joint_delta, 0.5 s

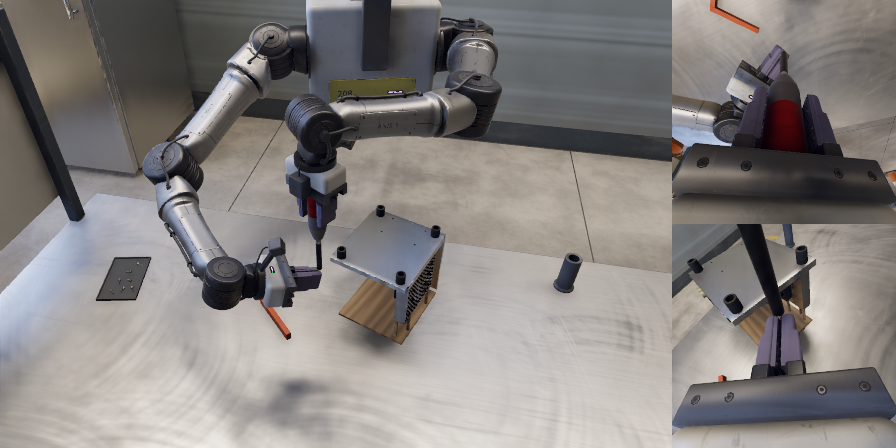R joints 57 40 -67 73 143 -75 87, 554 -161 220, -25 94 -24, 97 26 0, 2. L joints 95 -10 -81 57 89 -100 22, 551 -148 381, 0 0 -100, 73 69 0, 34. Torso joints 369. Base. Camera 1281 -154 960, -77 4 -64, 6 100 -1

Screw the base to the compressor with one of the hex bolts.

R501500500500500500501498 L500498500497496498439466
